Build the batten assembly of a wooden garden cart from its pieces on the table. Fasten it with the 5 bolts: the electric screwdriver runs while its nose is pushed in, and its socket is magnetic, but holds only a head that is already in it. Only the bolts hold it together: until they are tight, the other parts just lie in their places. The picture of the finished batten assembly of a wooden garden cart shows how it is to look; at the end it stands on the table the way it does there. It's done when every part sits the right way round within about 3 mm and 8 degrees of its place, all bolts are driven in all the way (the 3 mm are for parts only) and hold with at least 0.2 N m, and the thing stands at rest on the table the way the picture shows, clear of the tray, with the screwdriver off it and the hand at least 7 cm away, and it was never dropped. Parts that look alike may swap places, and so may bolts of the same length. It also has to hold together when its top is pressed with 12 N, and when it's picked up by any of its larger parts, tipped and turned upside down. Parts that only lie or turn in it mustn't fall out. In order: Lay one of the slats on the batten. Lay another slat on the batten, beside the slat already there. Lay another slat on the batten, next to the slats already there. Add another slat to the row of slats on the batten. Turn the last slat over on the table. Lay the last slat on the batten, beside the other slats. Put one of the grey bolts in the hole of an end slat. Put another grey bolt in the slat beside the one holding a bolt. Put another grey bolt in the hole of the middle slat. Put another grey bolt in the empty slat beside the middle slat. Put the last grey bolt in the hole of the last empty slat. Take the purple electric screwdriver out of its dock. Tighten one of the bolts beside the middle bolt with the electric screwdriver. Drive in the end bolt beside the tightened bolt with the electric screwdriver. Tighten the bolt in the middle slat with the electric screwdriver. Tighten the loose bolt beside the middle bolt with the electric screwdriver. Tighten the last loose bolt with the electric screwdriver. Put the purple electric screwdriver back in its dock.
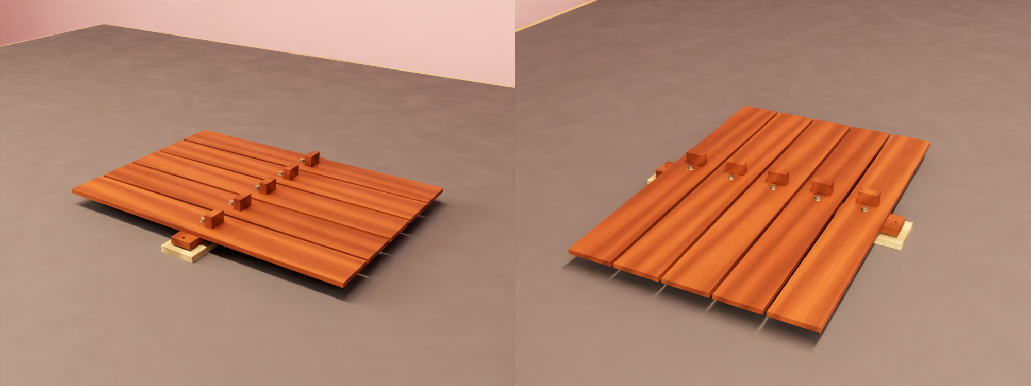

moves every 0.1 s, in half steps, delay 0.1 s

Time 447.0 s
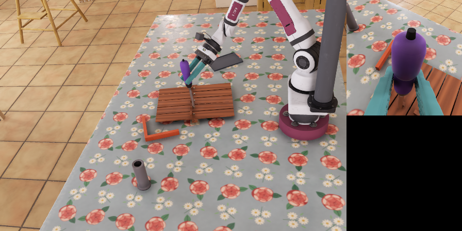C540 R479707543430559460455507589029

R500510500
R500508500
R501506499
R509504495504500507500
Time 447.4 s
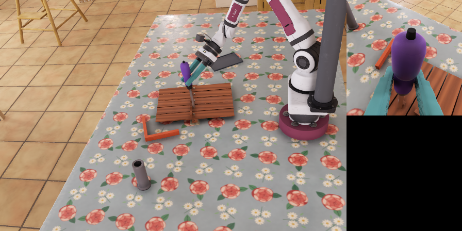C540 R479708543429558460456507589029

R519504491509500516500
R517504489508500514500
R509506495505498506500
hold
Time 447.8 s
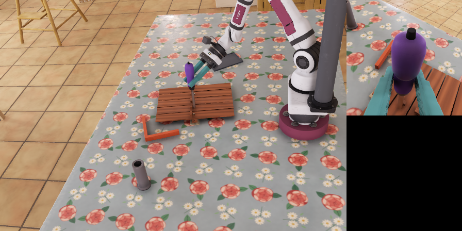C540 R482709542425554463455500590029

R500508500
hold
R500508500
hold
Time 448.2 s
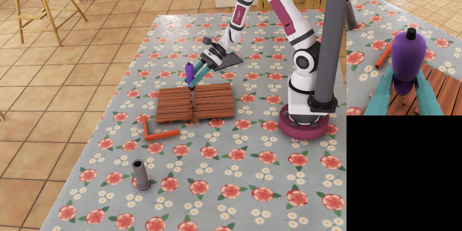C540 R482709542425554462455500589029

R499508499
R500508497
R501510499
R500510500
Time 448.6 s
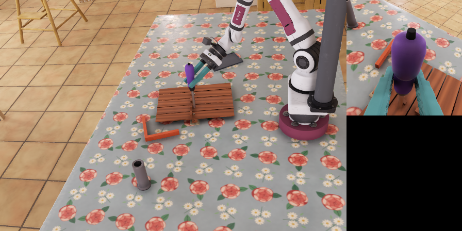C540 R482709542425554463455499589029

R500510500500500500500
R499512499
hold
hold
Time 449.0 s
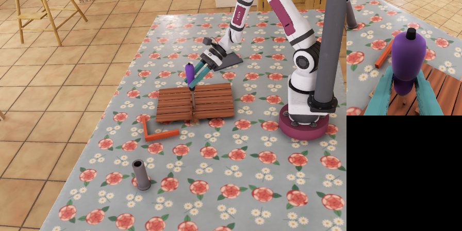C540 R482710542425554462455500589029

R500512497
hold
R499512499
R499514499
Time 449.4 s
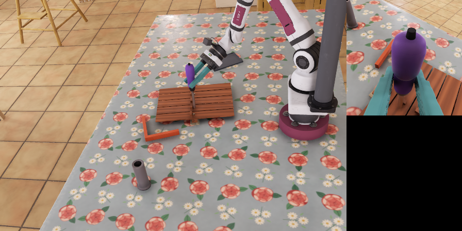C540 R482710542425554462455500589029

hold
hold
hold
hold
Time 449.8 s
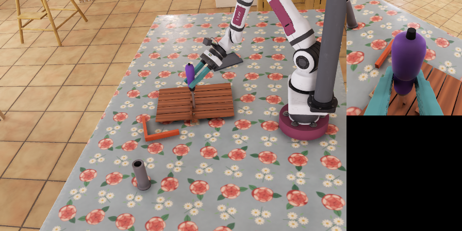C540 R482710542425554462455500589029

hold
hold
hold
hold
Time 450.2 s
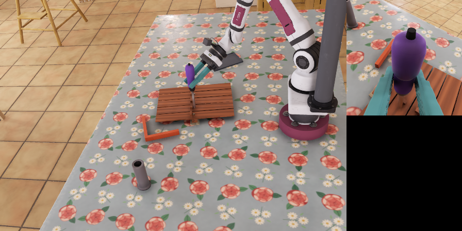C540 R482710542425554462455500589029

hold
hold
hold
hold
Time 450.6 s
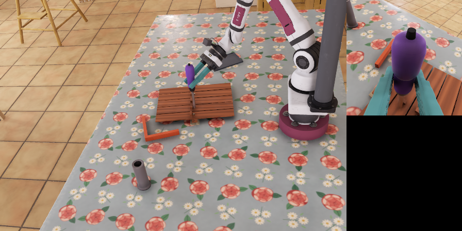C540 R482710542425554462455500589029

hold
hold
hold
hold
